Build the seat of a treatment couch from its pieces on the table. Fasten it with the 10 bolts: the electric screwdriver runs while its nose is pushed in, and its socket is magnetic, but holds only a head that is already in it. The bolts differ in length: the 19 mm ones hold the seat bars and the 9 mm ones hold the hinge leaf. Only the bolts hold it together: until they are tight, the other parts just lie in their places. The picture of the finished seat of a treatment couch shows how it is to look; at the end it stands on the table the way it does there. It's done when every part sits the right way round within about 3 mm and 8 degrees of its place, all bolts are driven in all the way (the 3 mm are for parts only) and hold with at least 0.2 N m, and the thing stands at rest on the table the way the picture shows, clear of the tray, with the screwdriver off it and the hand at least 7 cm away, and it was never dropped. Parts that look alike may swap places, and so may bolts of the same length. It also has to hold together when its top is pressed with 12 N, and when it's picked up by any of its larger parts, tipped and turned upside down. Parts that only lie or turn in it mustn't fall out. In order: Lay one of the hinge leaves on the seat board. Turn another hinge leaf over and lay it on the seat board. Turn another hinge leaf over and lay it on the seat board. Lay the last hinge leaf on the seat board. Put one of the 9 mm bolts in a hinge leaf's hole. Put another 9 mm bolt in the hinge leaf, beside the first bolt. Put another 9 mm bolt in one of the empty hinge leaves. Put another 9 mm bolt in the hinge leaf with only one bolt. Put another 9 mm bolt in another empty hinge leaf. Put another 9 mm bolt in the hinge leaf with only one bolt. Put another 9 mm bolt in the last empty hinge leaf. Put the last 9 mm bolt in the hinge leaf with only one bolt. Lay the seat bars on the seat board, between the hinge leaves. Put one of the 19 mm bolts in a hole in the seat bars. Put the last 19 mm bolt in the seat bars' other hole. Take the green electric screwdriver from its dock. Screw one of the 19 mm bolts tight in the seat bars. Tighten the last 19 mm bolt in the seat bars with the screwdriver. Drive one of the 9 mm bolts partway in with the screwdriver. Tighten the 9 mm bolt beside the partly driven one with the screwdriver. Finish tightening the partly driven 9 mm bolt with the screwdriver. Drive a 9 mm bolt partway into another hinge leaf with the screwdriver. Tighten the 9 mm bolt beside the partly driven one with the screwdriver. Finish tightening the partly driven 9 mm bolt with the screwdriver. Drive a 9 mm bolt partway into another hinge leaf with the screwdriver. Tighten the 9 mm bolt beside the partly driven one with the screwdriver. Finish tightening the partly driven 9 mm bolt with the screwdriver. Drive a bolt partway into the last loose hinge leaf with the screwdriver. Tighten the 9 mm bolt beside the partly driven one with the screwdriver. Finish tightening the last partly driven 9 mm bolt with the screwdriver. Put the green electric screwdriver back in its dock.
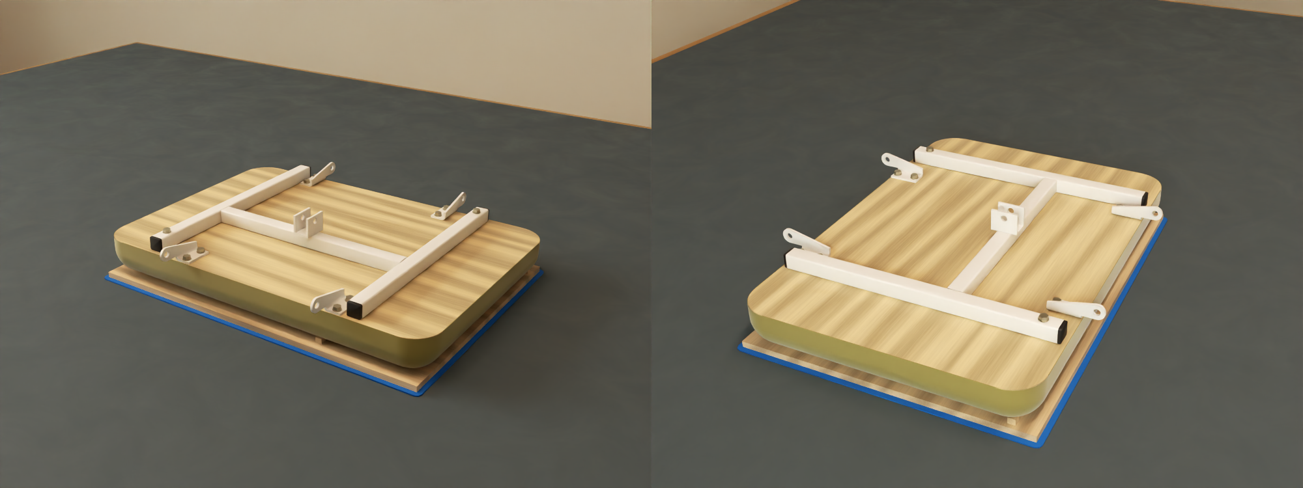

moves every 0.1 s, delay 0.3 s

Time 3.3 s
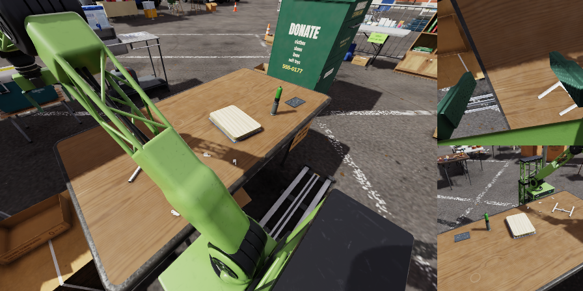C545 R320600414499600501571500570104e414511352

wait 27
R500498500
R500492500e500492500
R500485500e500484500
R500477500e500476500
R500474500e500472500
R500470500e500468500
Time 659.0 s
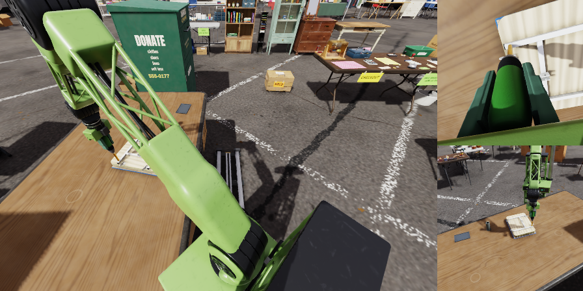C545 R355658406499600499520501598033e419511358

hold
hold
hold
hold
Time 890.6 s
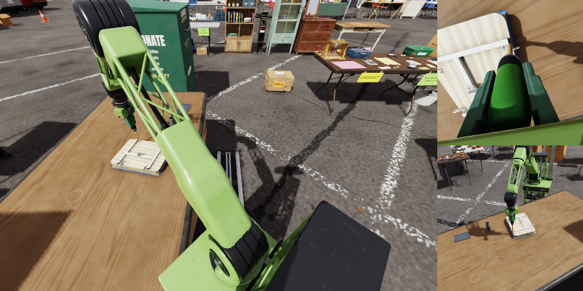C545 R368659453498600500520501598033e428523385

hold
hold
hold
hold
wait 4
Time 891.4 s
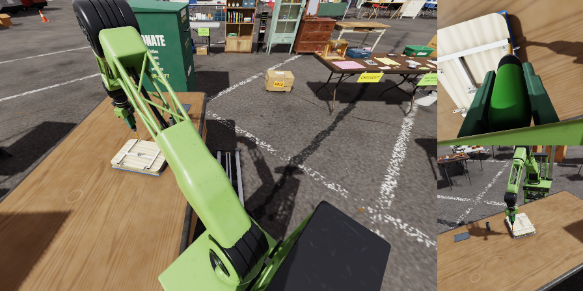C545 R368659453498600500520501598033e428523385

R501501500
R500500500
R500499500
R500498500
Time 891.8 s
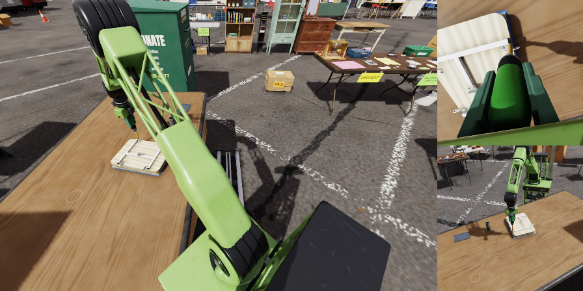C545 R368659453498600500520501598033e428523385

R499498501
hold
R499500501
R499500500
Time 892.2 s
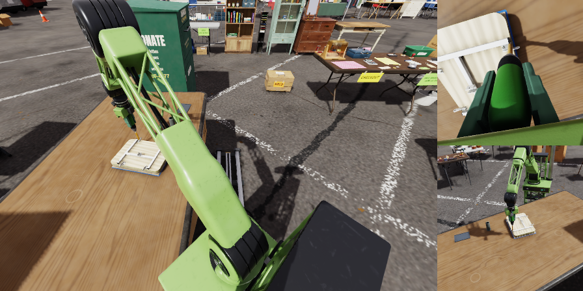C545 R368658453499600499520501598033e428523385

R499501500
hold
R500502500
hold
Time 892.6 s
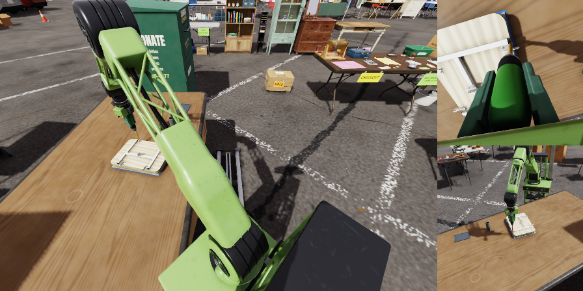C545 R368659453500600499520501598033e427524385

hold
R500502500
hold
R501502499
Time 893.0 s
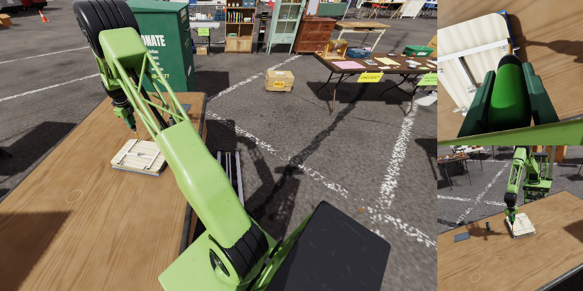C545 R368659453499600499520501598033e427524385

hold
R501502499
R501502499
hold
hold
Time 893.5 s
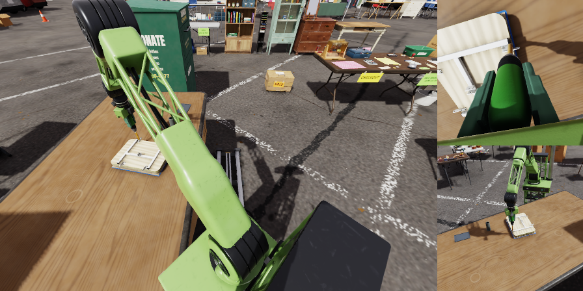C545 R368659453498600500520501598033e428523385

hold
hold
hold
hold
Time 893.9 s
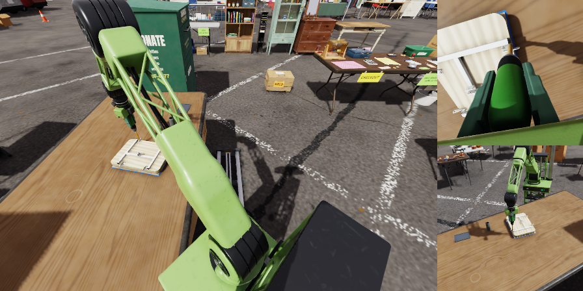C545 R368659453498600500520500598033e428523385

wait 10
R501501500
hold
R501500500
R500499500
R500498500
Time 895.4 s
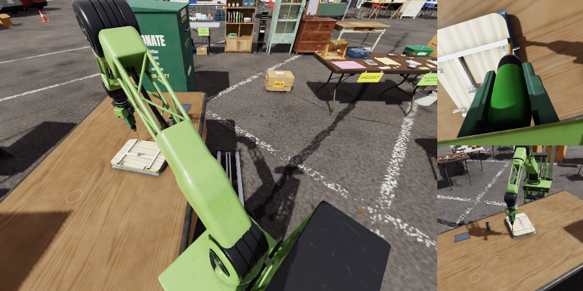C545 R368659453498600500520501598033e428523385

R499498501
R498499501
hold
R499501500
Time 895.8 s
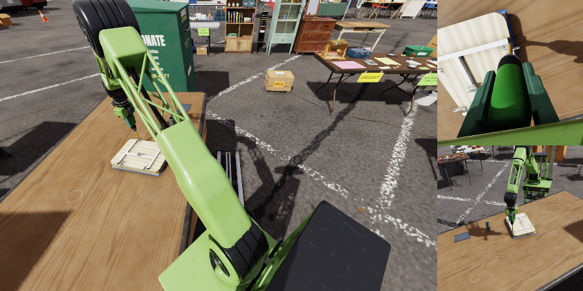C545 R368658453499600499520501598033e428523385

R500501500
R500501501
R500502500
hold
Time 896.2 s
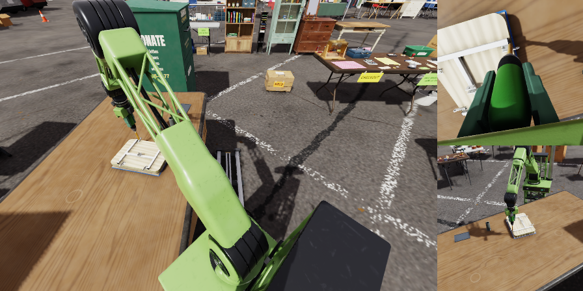C545 R368659453499600499520501598033e427524385

hold
R500502500
hold
hold
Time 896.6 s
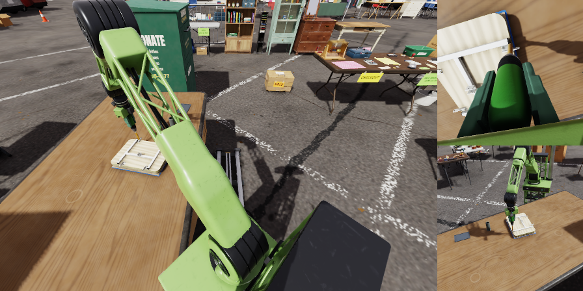C545 R368659453499600499520501598033e427524385

R501501499
hold
R501501499
R501502499
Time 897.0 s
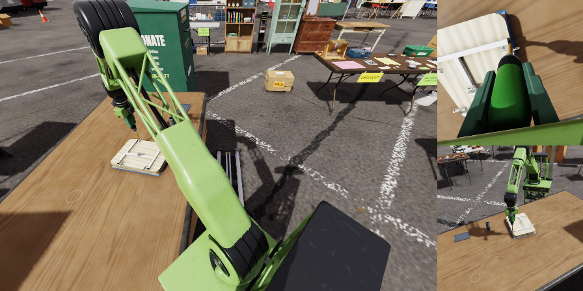C545 R368659453499600499520501598033e428523385

hold
hold
hold
hold
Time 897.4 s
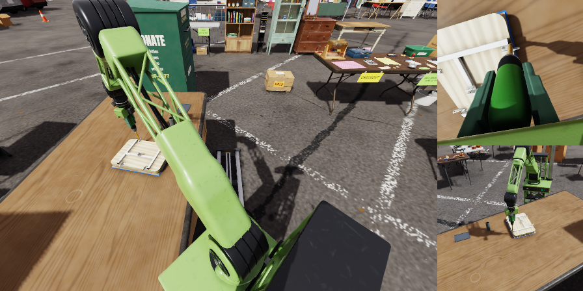C545 R368659453498600500520500598033e428523385

hold
hold
hold
hold
